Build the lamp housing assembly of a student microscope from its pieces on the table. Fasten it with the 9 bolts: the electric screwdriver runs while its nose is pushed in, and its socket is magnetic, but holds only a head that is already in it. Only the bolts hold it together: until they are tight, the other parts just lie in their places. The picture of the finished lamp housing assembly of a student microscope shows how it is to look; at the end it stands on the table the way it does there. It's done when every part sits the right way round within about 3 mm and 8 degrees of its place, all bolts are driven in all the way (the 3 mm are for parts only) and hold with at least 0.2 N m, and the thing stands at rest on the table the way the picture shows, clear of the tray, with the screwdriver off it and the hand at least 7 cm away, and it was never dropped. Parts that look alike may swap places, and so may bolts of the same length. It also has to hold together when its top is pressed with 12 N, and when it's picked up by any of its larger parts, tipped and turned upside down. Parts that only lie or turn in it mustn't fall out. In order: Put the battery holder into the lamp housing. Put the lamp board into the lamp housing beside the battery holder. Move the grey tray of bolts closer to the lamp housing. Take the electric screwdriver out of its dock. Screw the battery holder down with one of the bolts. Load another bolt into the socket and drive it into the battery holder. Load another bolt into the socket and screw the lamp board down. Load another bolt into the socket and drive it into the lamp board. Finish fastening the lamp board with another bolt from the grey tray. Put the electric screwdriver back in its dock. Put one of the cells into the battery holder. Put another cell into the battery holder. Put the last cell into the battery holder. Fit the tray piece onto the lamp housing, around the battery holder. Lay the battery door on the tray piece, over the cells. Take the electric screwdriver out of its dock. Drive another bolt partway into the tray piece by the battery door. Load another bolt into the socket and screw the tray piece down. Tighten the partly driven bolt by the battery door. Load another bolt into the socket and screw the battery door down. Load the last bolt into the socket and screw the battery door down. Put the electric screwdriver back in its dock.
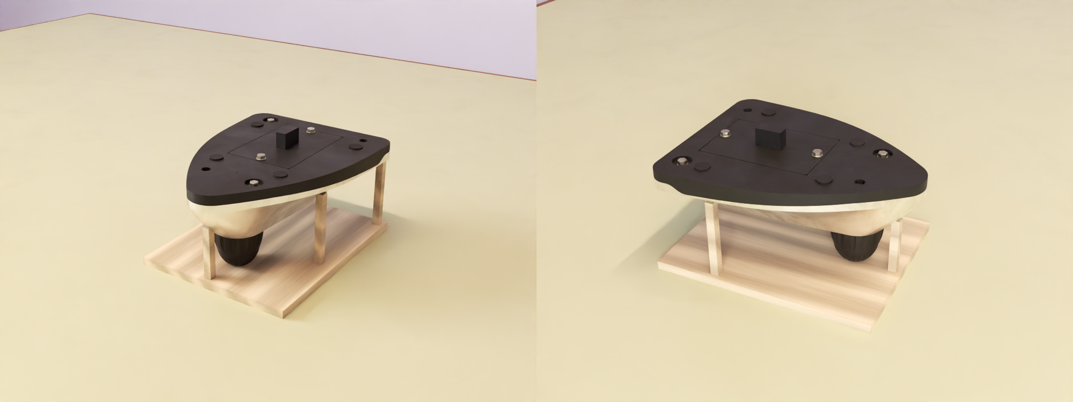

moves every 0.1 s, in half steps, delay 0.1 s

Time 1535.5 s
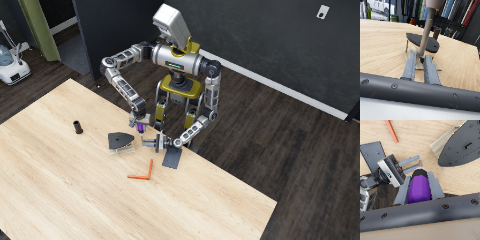C550 R455815491501600500402501518032e410744545 L455846492400500501501500600015e560827539

L502502502500500500497
R500496500 L500502500500500500497
hold
hold
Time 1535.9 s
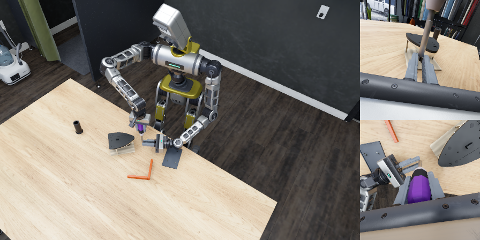C550 R455815491501600500402501518032e410744545 L455846492400500501501500600010e560827539

hold
L502502502500500498496
L502502502500500498509
hold
R500494500 L500500500
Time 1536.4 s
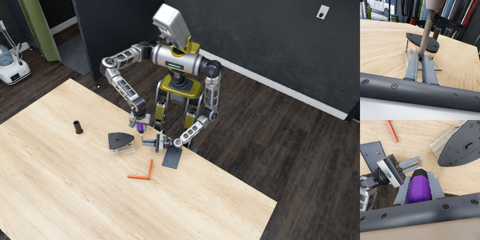C550 R455815491501600500402501518032e410744545 L455846492400500501501500600010e561827539

R500488500
R500482500 L504500500
R498476500 L510502500
R490466498 L514500499
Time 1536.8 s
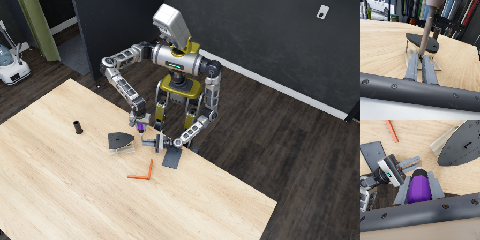C550 R455813491501600500402501518032e410743545 L455846492400500501501501600009e561827539

R476460497 L516494499
R456458494 L506488498500500496500
R433458489 L488474497500500492500e517494475
R417464483e477490525 L466462495499502486497
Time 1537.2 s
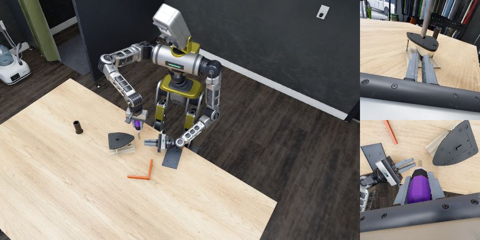C550 R450805490500600500402501518032e407740548 L458845492400502501501501600009e564826539

R405476482 L442456492499504478500
R401490482 L421458489499504474505
R399508482 L412466492499504472500
R407520482e488516508 L408476492499506470497
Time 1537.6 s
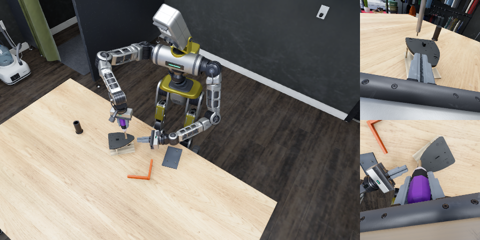C550 R433800487501600500402501518032e402740553 L448837490401514503503501600003e562820524

R419530487 L405490488499506468500
R438534491 L409504488499504468500
R460536494 L422516491499504472509
R482530495 L440526495499502478500
